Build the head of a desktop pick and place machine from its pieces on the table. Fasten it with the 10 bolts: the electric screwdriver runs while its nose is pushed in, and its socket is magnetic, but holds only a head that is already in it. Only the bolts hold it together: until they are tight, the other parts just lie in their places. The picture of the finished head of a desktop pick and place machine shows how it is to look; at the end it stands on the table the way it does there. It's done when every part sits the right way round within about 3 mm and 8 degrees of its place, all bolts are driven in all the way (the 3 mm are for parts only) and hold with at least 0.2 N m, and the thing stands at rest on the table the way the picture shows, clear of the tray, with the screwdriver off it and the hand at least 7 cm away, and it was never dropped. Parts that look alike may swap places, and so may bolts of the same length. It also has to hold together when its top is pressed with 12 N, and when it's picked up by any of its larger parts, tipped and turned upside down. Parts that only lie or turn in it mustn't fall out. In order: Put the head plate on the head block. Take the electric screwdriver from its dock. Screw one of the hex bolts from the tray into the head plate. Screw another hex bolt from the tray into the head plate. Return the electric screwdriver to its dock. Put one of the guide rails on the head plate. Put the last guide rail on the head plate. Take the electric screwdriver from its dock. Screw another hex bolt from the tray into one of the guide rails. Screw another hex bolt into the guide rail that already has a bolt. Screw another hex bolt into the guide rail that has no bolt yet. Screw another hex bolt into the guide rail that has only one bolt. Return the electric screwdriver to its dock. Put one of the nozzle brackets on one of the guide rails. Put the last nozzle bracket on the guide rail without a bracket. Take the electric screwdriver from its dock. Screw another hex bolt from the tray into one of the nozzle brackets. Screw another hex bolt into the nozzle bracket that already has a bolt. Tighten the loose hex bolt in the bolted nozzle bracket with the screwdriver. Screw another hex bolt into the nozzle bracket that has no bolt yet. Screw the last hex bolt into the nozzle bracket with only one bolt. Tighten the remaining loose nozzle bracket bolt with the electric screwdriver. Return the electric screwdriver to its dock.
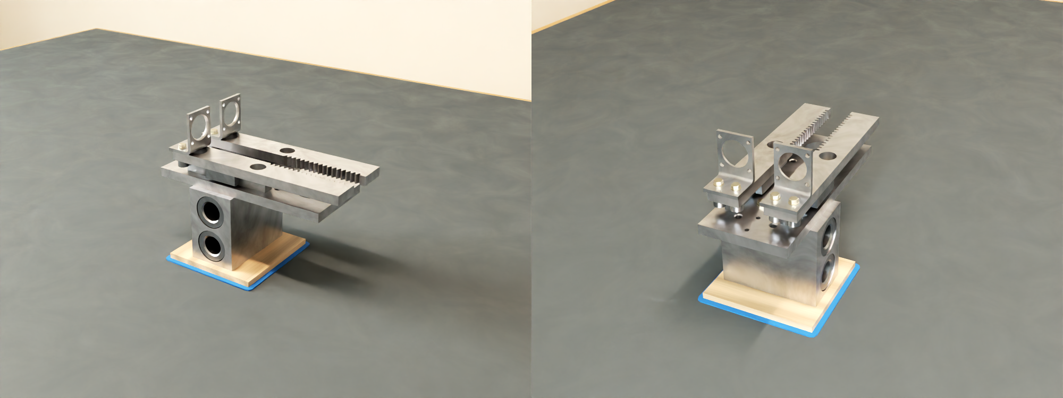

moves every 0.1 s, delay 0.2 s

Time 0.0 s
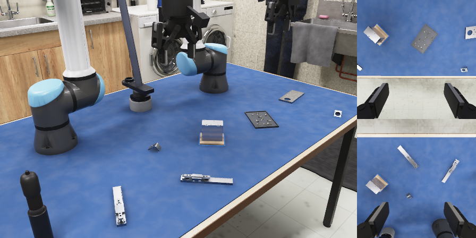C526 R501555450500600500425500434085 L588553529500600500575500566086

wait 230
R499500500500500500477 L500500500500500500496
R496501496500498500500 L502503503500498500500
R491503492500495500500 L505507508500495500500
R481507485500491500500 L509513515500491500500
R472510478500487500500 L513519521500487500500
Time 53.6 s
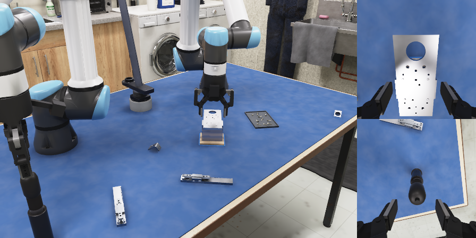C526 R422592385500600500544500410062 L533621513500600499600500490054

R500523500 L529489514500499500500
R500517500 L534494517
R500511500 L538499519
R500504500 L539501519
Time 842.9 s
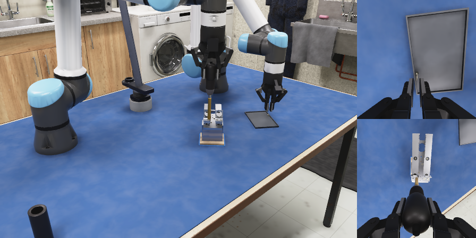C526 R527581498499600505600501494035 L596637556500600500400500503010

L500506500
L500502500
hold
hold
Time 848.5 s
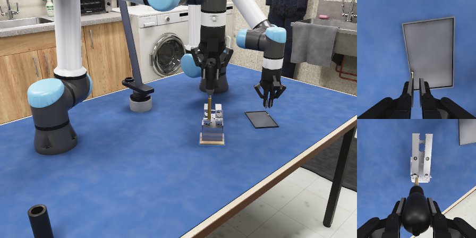C526 R527581498499600505600501494035 L594632555500600500400500502009

hold
hold
hold
hold
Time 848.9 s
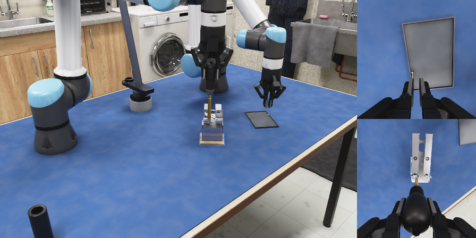C526 R527581498499600505600501494035 L594632555500600500400500502009

hold
hold
hold
hold
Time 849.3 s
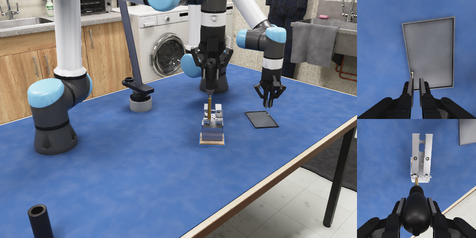C526 R527581498499600505600501494035 L594632555500600500400500502009

hold
hold
hold
hold
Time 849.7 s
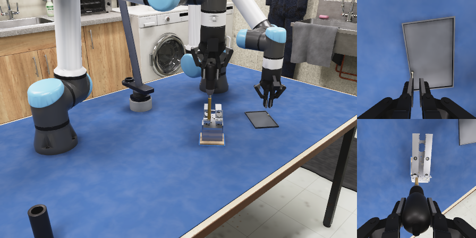C526 R527581498499600505600501494035 L594632555500600500400500502009

hold
hold
hold
hold
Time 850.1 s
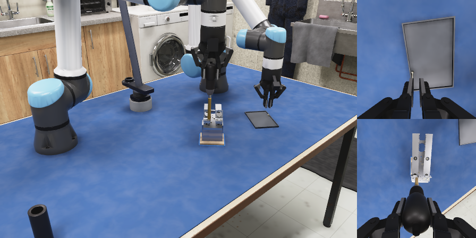C526 R527581498499600505600501494035 L594632555500600500400500502009

hold
hold
hold
hold
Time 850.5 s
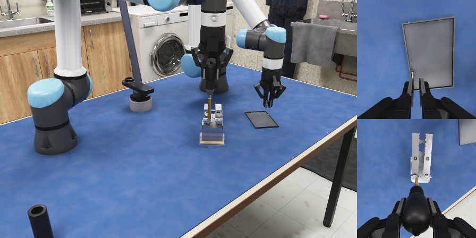C526 R527581498499600505600501494035 L594632555500600500400500502009

hold
hold
hold
hold
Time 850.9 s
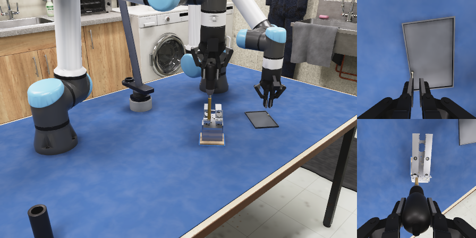C526 R527581498499600505600501494035 L594632555500600500400500502009

L501499501
L503498502500499500500
L504497503
L505499503
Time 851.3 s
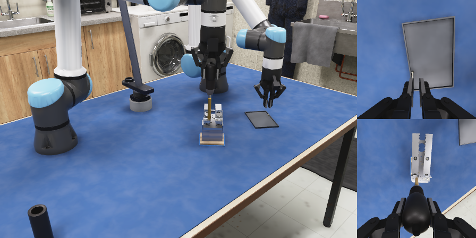C526 R527581498499600505600501494035 L594632555500600500400500502009

L504503502
L503507502
L502509501500499500500
L500510501
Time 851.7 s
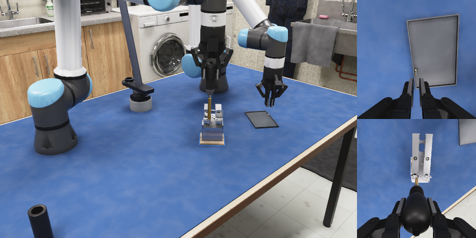C526 R527581498499600505600501494035 L596632556500600500400500502009

L499508500
L500505500
hold
hold
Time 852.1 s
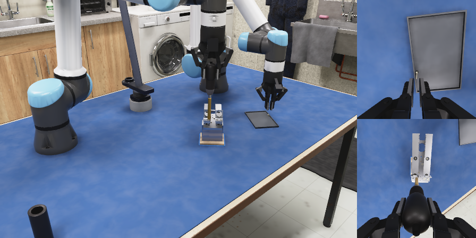C526 R527581498499600505600501494035 L596636557500600500400500501009

hold
hold
hold
hold
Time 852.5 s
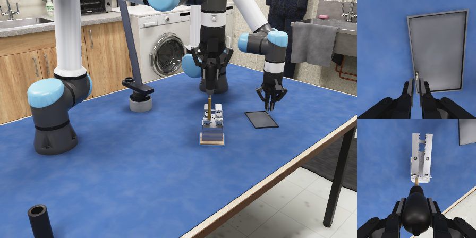C526 R527581498499600505600501494035 L596636557500600500400500501009

hold
hold
hold
hold
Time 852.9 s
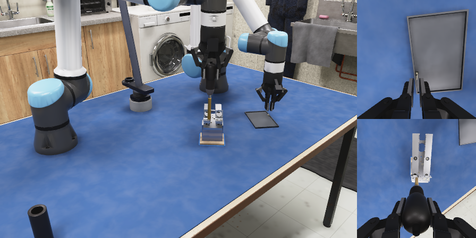C526 R527581498499600505600501494035 L596636557500600500400500501009

hold
hold
hold
hold
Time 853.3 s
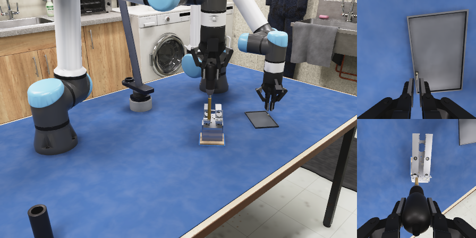C526 R527581498499600505600501494035 L596636557500600500400500501009

hold
hold
hold
hold
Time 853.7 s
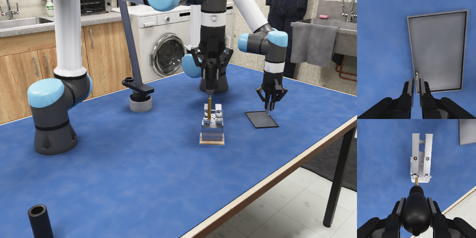C526 R527581498499600505600501494035 L596636557500600500400500501009

hold
hold
hold
hold
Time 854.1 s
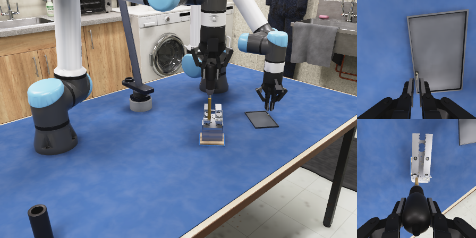C526 R527581498499600505600501494035 L596636557500600500400500501009

hold
hold
hold
hold
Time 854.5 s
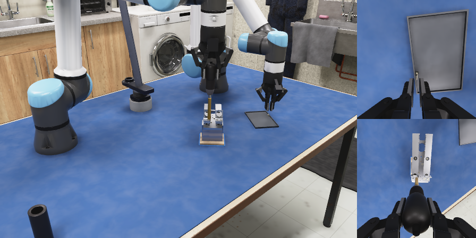C526 R527581498499600505600501494035 L596636557500600500400500501009

hold
hold
hold
hold
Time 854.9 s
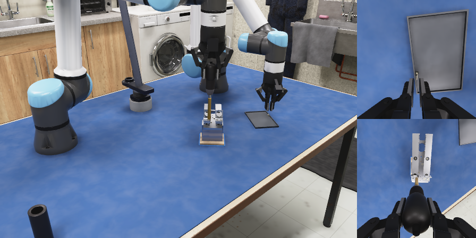C526 R527581498499600505600501494035 L596636557500600500400500501009

hold
hold
hold
hold
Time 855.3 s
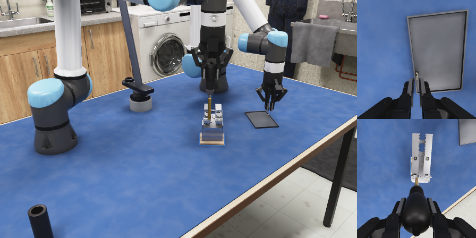C526 R527581498499600505600501494035 L596636557500600500400500501009

hold
hold
hold
hold
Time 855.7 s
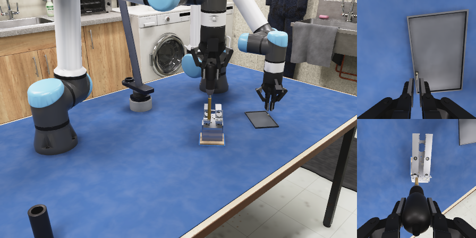C526 R527581498499600505600501494035 L596636557500600500400500501009

hold
hold
hold
hold
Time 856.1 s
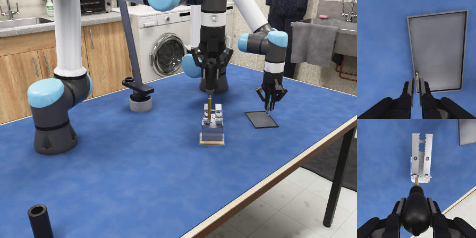C526 R527581498499600505600501494035 L596636557500600500400500501009

hold
hold
L500502497
L499505494500501500500
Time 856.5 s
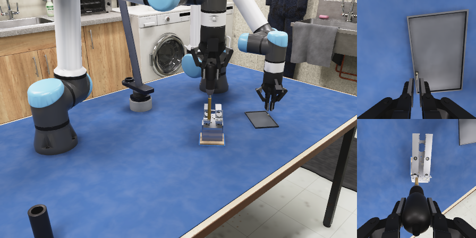C526 R527581498499600505600501494035 L596636557500600500400500501009

L499508492
L500509492500501500500
L500508494
L499506497
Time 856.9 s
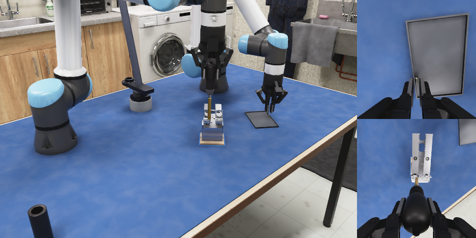C526 R527581498499600505600501494035 L596639554500600500400500502009

hold
hold
hold
hold
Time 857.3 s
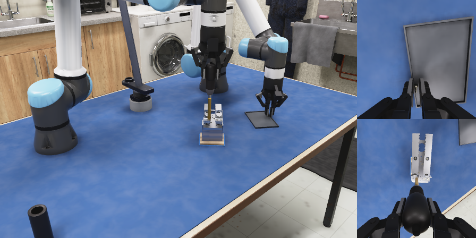C526 R527581498499600505600501494035 L596641553500600500400500502009

hold
hold
hold
hold
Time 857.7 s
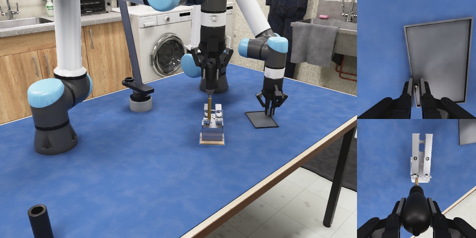C526 R527581498499600505600501494035 L596641553500600500400500502009

hold
L500500500500501500503
L500500500500501500503
L500500500500500500495
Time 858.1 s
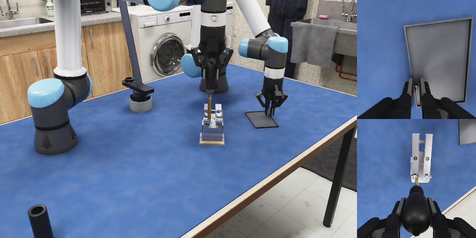C526 R527581498499600505600501494035 L596641553500600500400500502009

hold
L501501500500500500497
hold
L500502500500500500507
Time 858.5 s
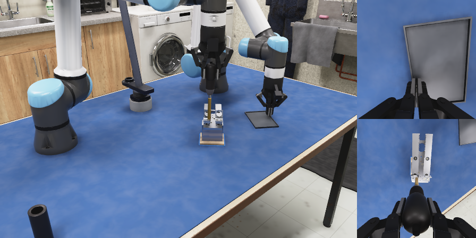C526 R527581498499600505600501494035 L596640553500600500400500503001

L500501500500500500497
L500501500500500500507
L498501500
L495502500
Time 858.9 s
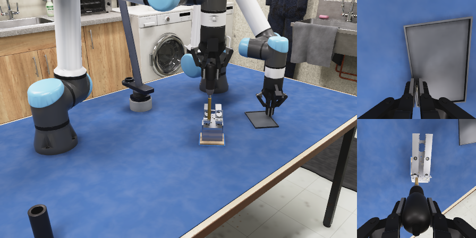C526 R527581498499600505600501494035 L596640553499600500400499503000

L493500499
L492501500500500500497
L491501500
L492500500
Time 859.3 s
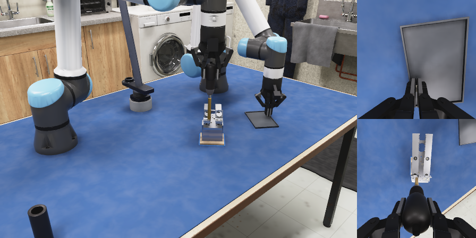C526 R527581498499600505600501494035 L594641553500600500400500503004

L494502500500500500507
L498501500500500500510
hold
hold
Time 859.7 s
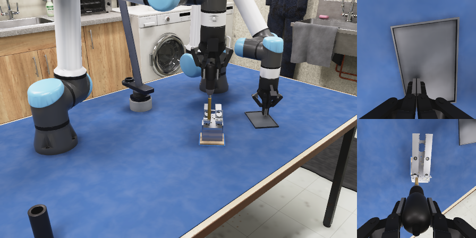C526 R527581498499600505600501494035 L591640553500600500400500503011

hold
hold
hold
hold
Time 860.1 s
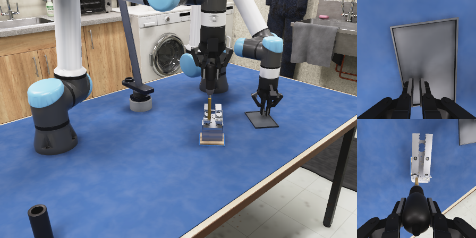C526 R527581498499600505600501494035 L591640553500600500400500503010

hold
hold
hold
hold
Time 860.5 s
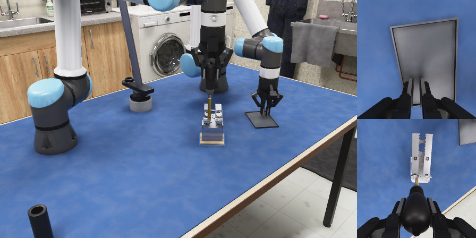C526 R527581498499600505600501494035 L591640553500600500400500503010

hold
L499499500
L499496501
L500491503
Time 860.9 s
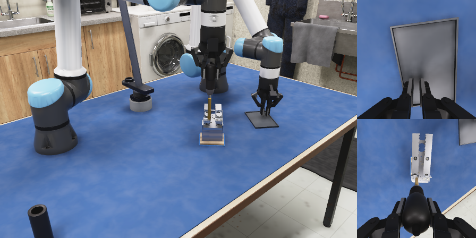C526 R527581498499600505600501494035 L591640553500600500400500503010

L501487505
L501485508
L501486510
L500489509
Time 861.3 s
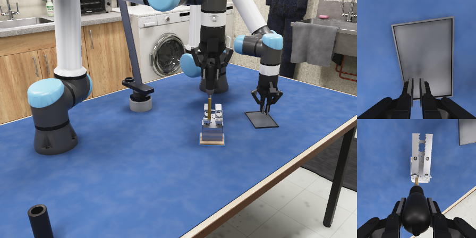C526 R527581498499600505600501494035 L591636554500600500400500503010

L500493506
L500497503
hold
L500500500
